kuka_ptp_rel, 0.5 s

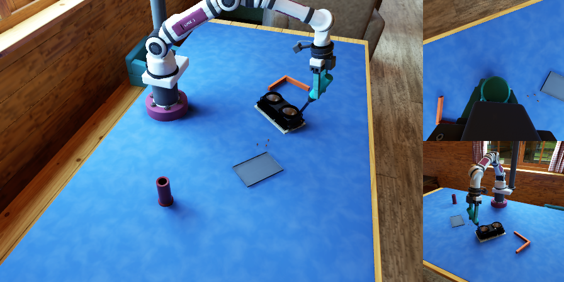R joints -5 48 58 -23 74 9, 568 42 184, 20 -2 -98, -39 -92 -7, 33. Camera 486 -901 814, -22 67 -71, 95 31 0

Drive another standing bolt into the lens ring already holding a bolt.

PTP_REL {A1 1.48, A2 4.64, A3 -8.47, A4 0.05, A5 7.85, A6 -5.14}
GRIP(0.3)
